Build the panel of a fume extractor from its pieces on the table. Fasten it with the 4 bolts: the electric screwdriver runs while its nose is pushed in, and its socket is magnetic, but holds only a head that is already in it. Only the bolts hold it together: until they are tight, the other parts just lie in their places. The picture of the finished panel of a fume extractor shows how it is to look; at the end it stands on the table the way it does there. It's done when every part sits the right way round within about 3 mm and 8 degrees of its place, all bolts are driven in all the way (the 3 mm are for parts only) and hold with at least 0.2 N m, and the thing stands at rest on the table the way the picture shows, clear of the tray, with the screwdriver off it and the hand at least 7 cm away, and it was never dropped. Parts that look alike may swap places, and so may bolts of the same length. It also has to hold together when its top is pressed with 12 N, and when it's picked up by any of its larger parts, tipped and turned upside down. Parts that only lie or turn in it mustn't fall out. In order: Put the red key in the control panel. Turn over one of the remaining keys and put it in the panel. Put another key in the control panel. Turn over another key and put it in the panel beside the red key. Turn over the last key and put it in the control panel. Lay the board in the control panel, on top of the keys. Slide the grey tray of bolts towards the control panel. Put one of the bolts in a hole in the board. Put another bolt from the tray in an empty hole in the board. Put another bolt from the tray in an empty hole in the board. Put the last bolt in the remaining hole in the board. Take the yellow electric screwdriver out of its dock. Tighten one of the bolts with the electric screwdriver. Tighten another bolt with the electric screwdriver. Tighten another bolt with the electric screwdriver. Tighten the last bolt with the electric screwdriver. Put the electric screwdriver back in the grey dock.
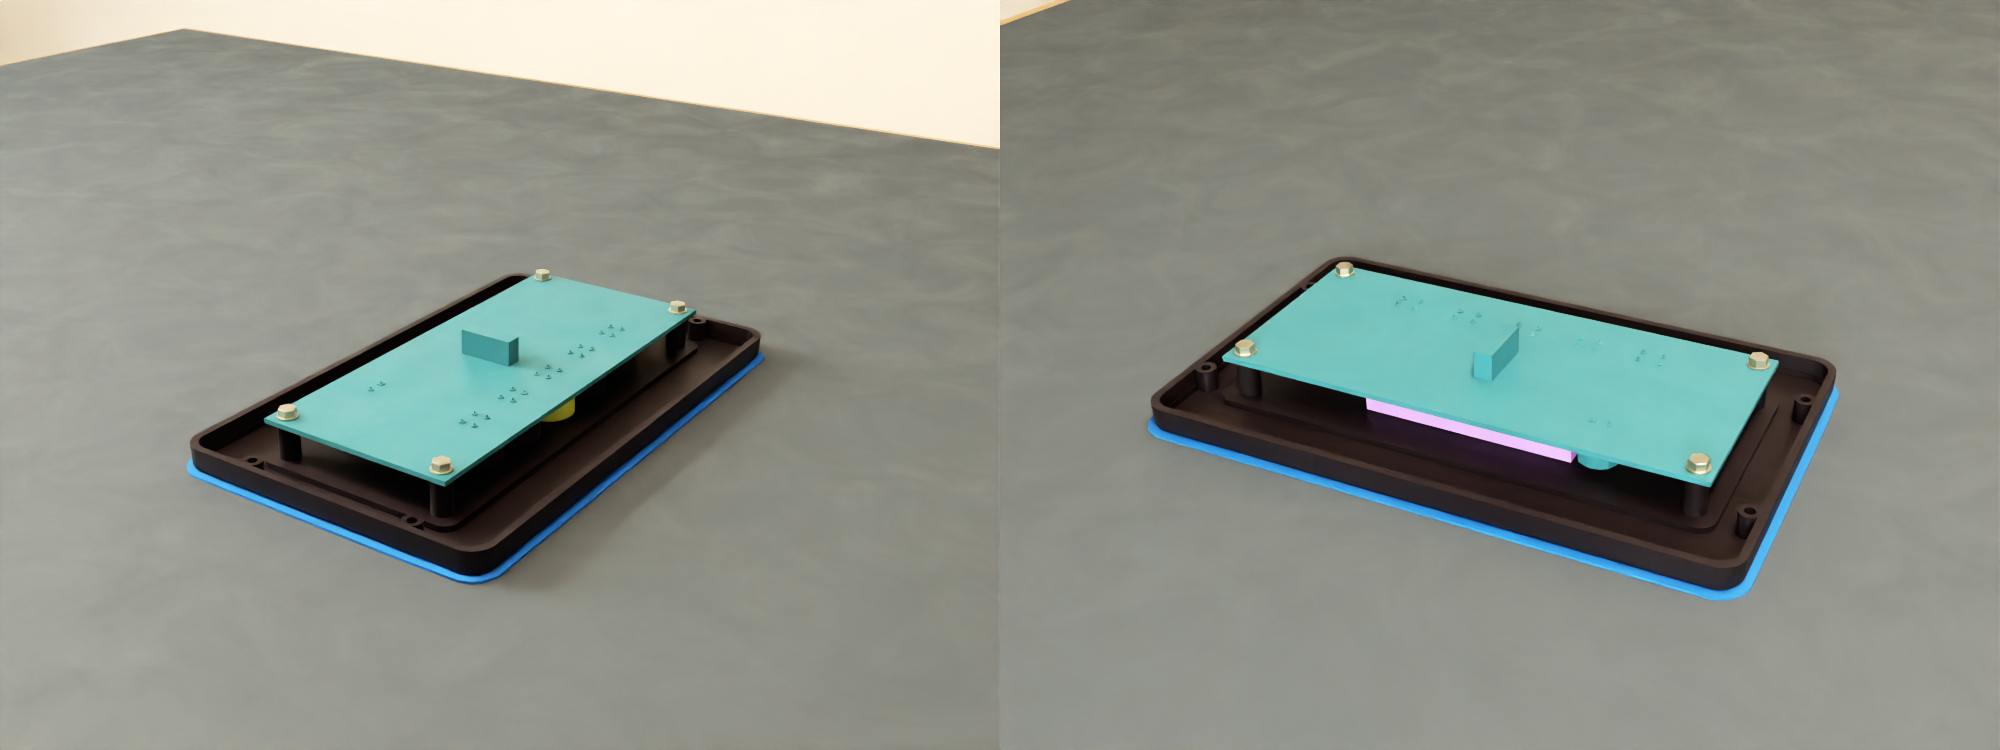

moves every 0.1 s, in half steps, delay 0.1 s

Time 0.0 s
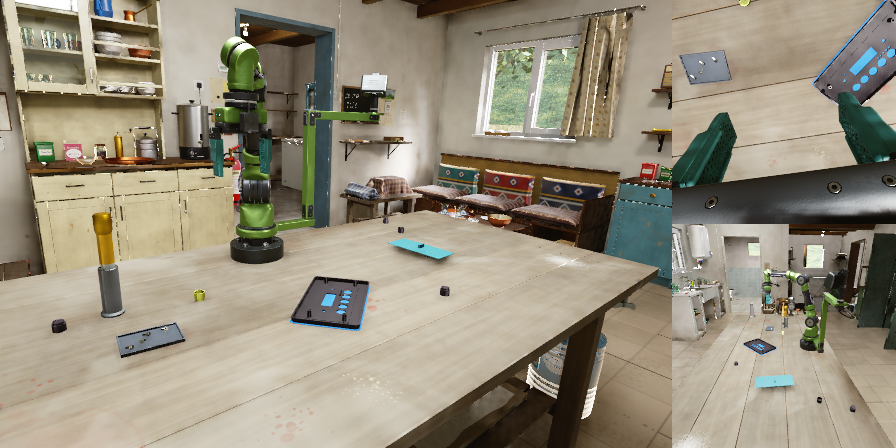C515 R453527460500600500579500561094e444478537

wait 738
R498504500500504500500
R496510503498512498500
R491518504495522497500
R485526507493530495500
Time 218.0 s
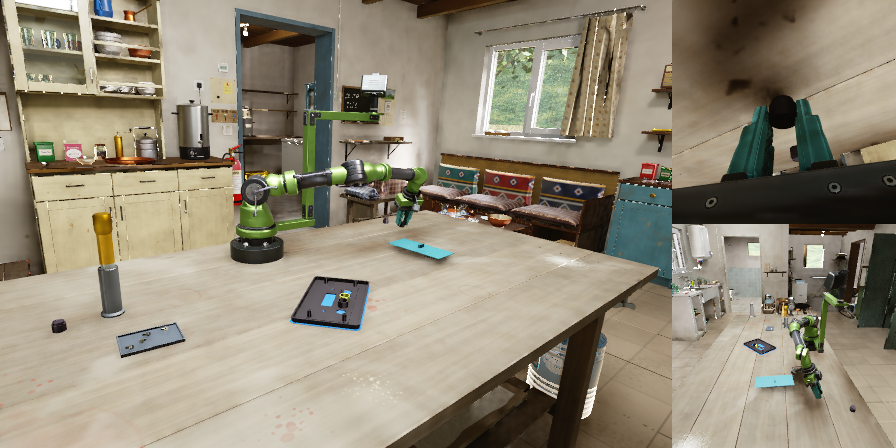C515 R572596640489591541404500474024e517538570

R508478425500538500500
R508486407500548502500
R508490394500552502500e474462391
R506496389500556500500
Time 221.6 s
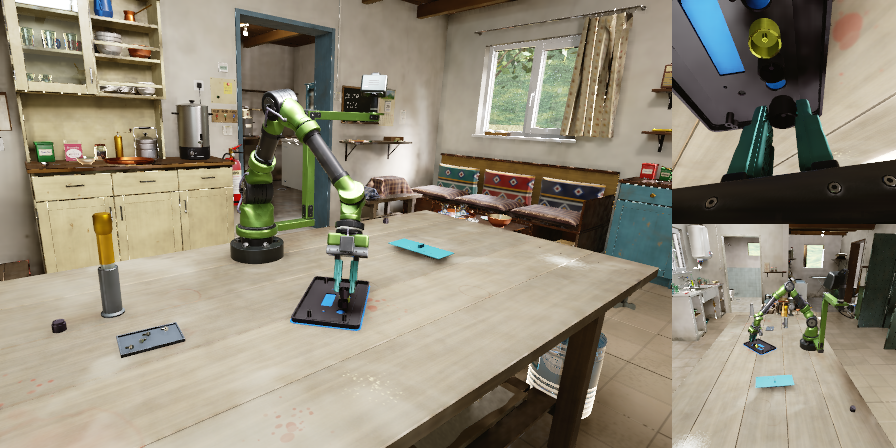C515 R509594463494591458599500486024e465490520

R495516495
R500508498
hold
hold
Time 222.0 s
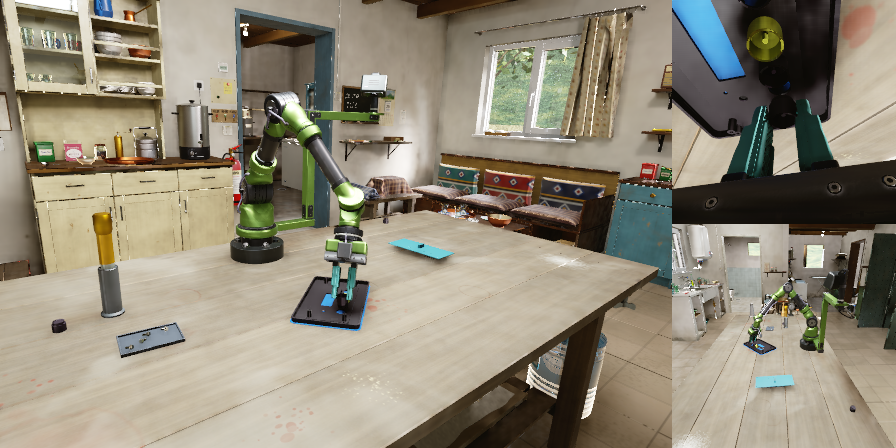C515 R508597462493590458598500483024e467491519

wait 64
R500502500
R500506500
R498512500
R498516500
R498518498
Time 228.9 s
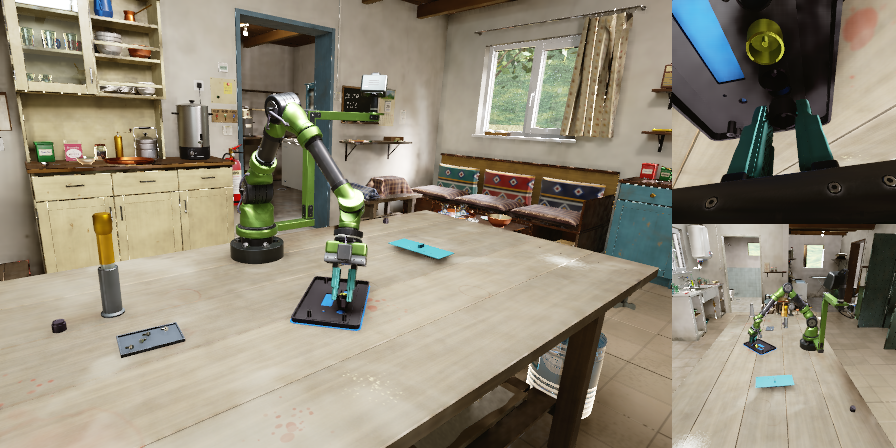C515 R508599462493590458598500483024e467492518

R500516500
R500512502
R500510502
R500508500
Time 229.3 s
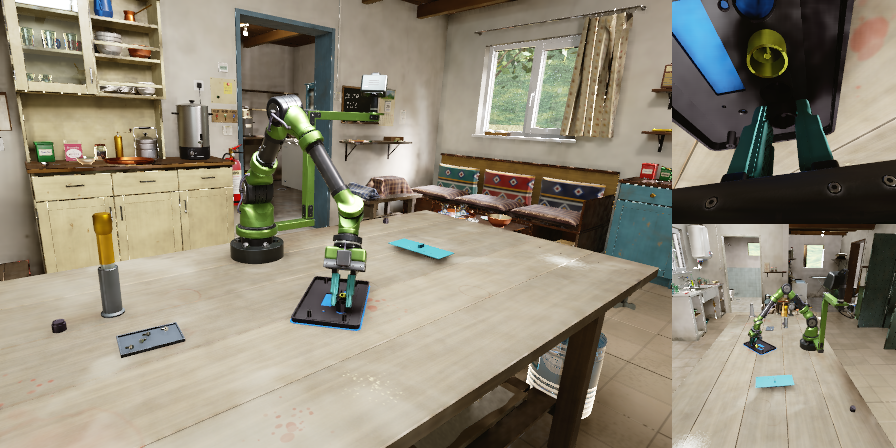C515 R508602462493590458598500483024e469493517

hold
R500502498
hold
hold
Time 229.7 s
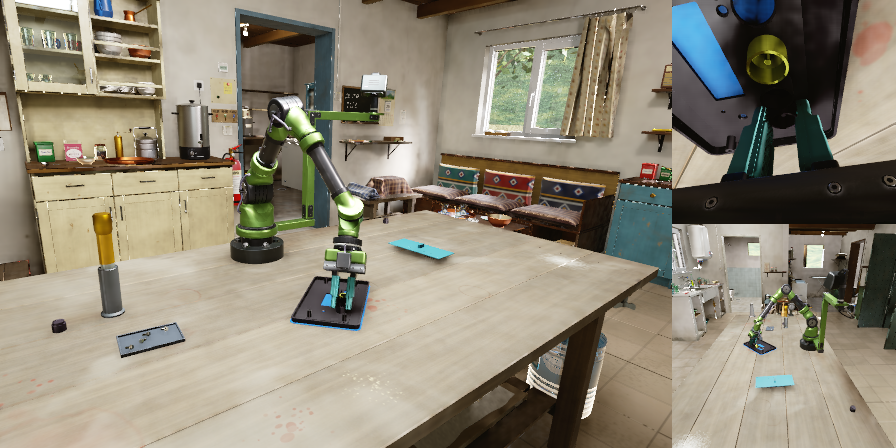C515 R508603462493590458599500483024e469494517

hold
hold
hold
hold
R500500500500500500514
R500500500500500500508
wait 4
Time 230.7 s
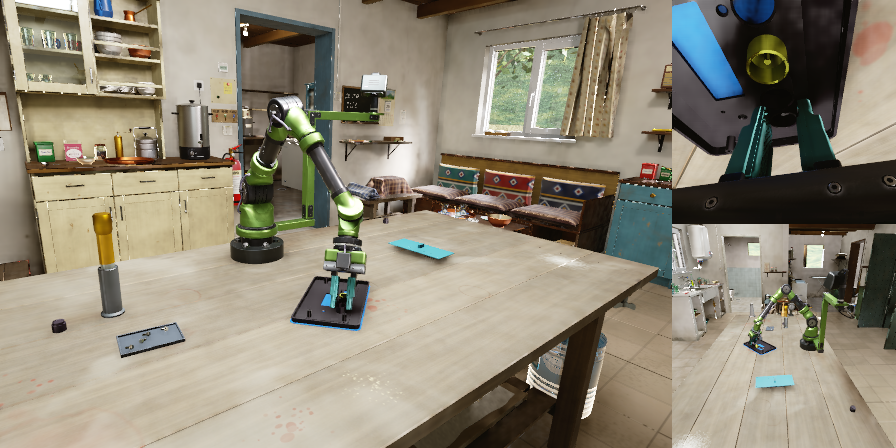C515 R508603462493590458598500483032e469494517

hold
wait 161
R500496500
R498490500
R498478498
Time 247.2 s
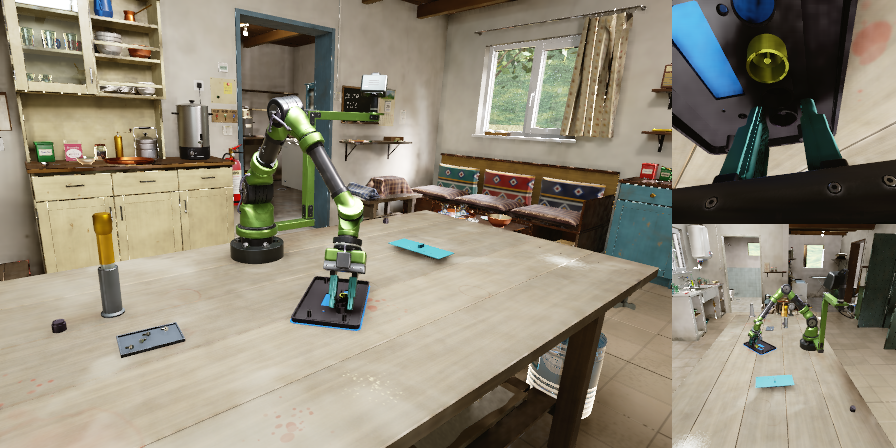C515 R508603462493590458599500483032e469494517

R500466498
R507456505502500500500
R515454515506498499500
R524460528508498498500
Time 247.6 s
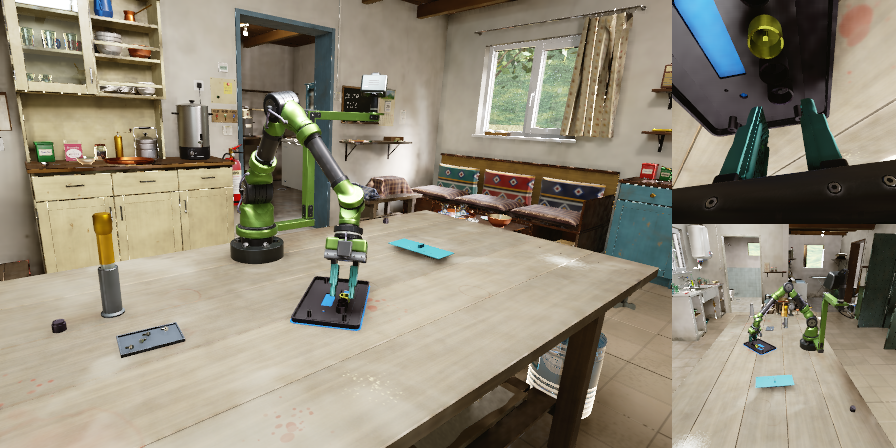C515 R509595462493591459599500483032e466491519

R534470540512498498504
R547482552516496499500
R557494562518496498500
R563500569518496498500e515510493
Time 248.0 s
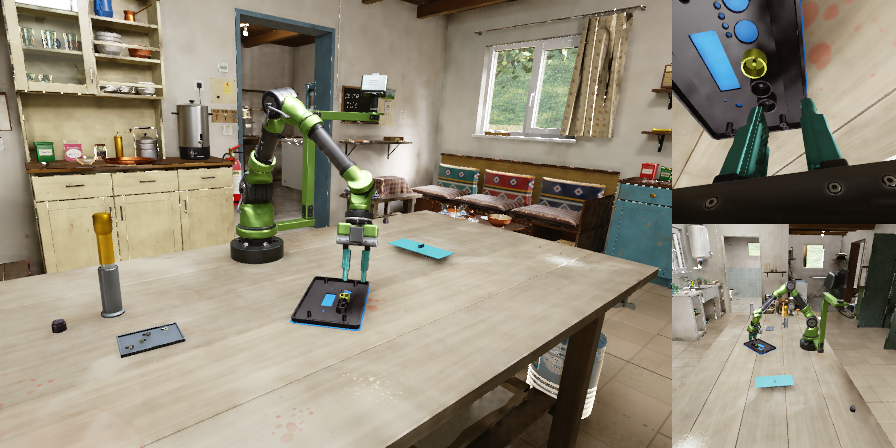C515 R517589472495594468599500485032e465489522

R562500573520496496505
R558500578520494496500
R559498580520494498500
R557498582520496498500
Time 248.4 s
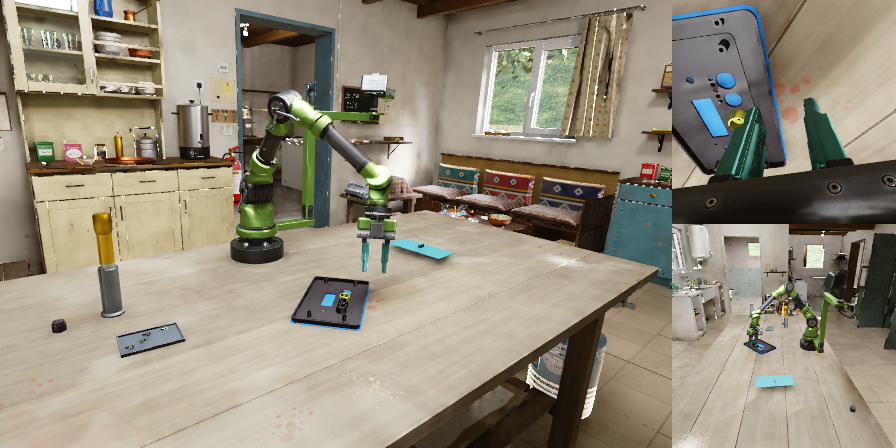C515 R530589488498598481599500489037e469491521

R556498585520496498500
R554498585520496498500
R554498585520496498503
R551500590520494498500e528518496
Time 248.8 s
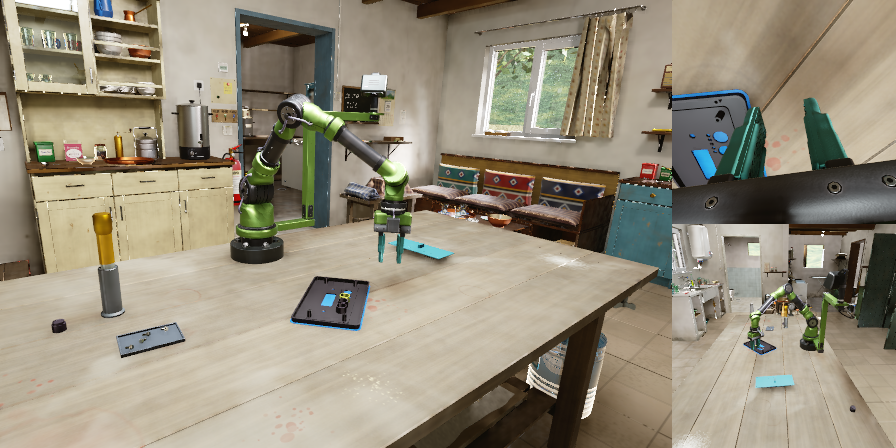C515 R542589506499600496600500492037e475493522

R547502595520494498500
R546502599520496498500
R545502601520496498503
R542502600520496498497
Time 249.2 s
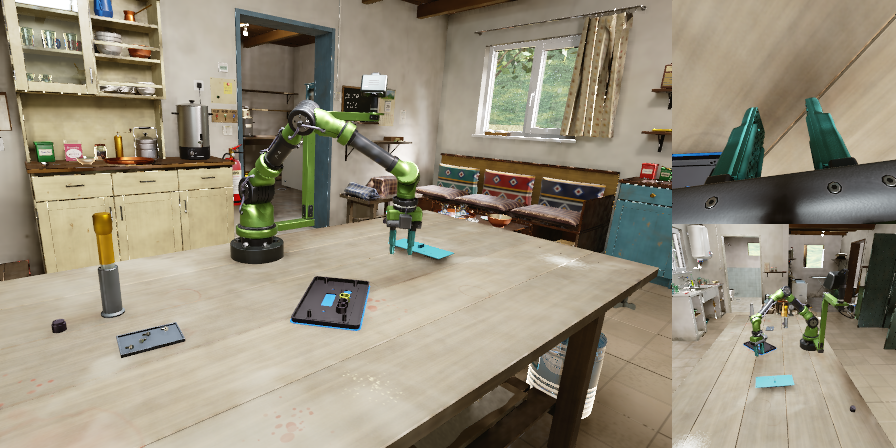C515 R552589527500599510600500496040e481497522

R538502600520494500500
R537502605520494500500e536528505
R536502609520496498508
R532502612520496500500
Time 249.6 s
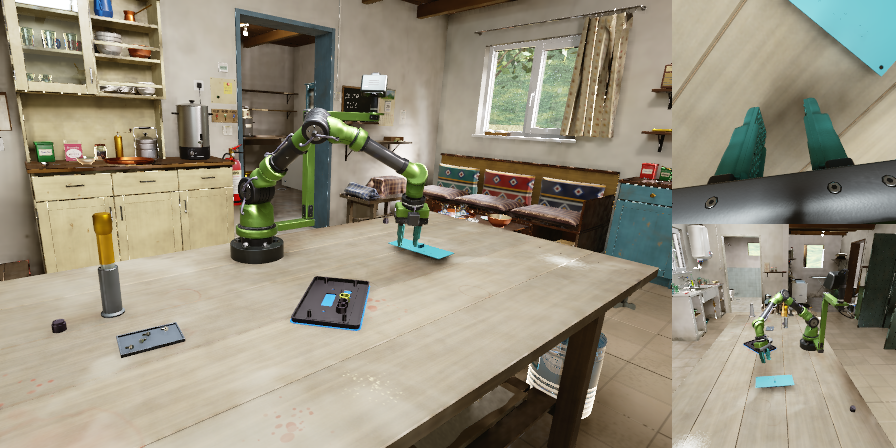C515 R561589549500597525600500500037e489502524

R528500611520496500500
R526502611520496500500
R524504611520496500500
R521504614520496500500
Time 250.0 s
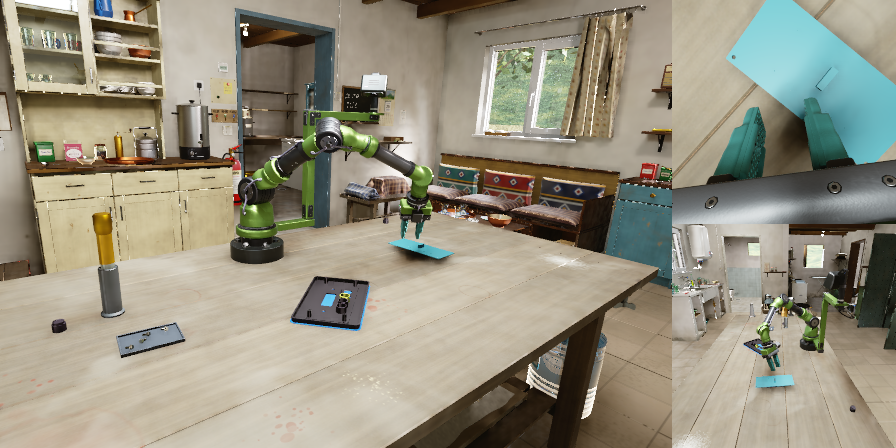C515 R567590573498592539600501503038e497508529

R519500615520496498500e535536524
R512498614520496500504
R508500613520496500500
R504500613520494500500
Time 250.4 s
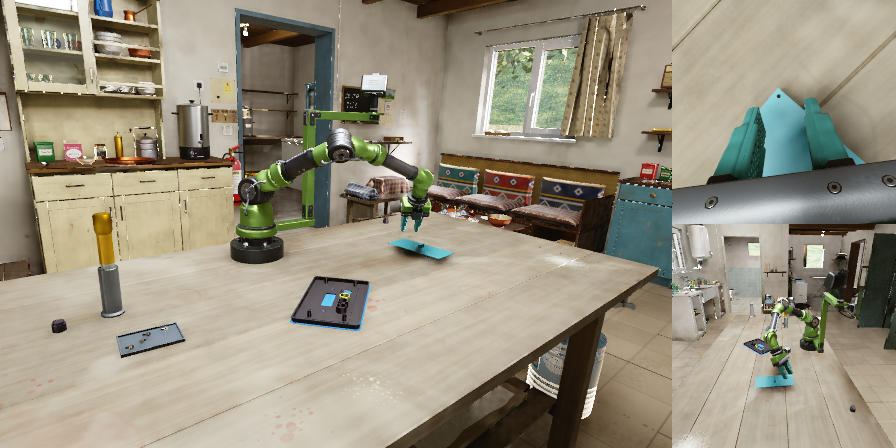C515 R570590598496585552600501506038e505515535

R504500613520496500500
R501500616521496502500
R495498619521496502500
R489496616521496502500
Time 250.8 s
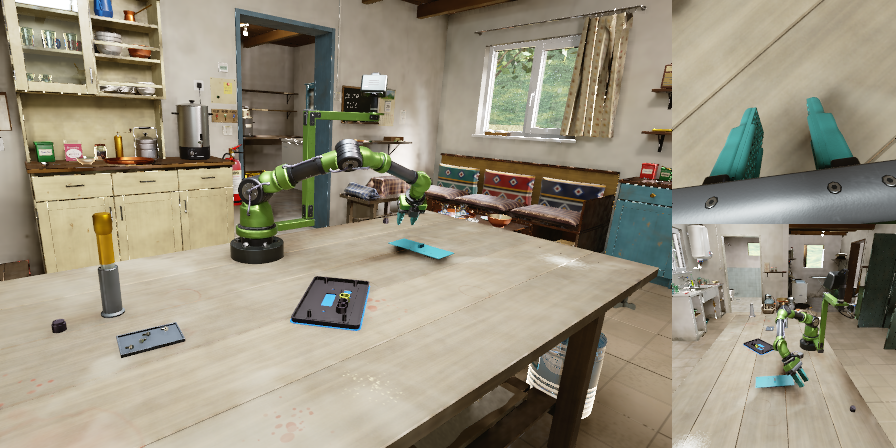C515 R570590623493576564600501510042e511522544

R487494611520496500500e518538541
R485492611520496500500
R486492613521496502500
R480496614521496502500
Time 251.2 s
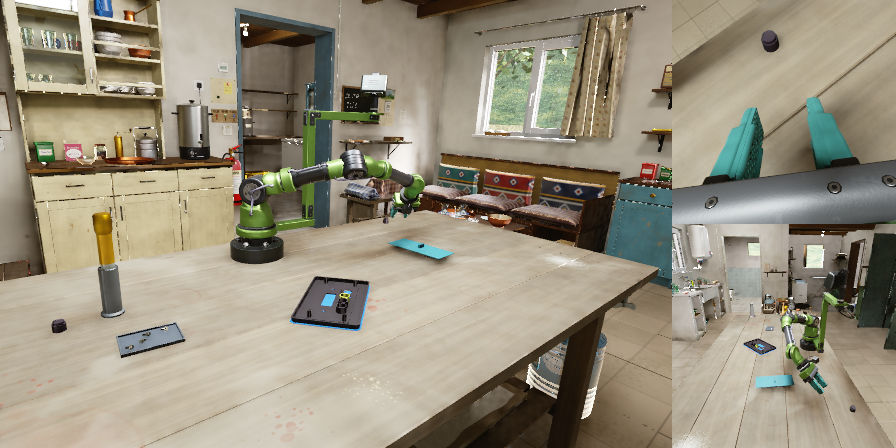C515 R567589648490566574599500513042e516530554

R473502611519496502500
R471506602517496503500
R475508589517496503500
R481514567513498502500
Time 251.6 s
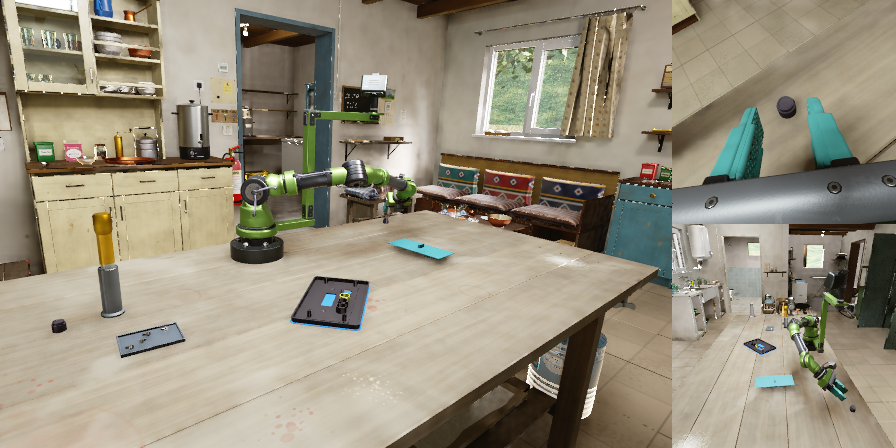C515 R562589671486555582599501517042e517539567

R487518547508500500500
R495516527
R500512510502500500500
R500508500
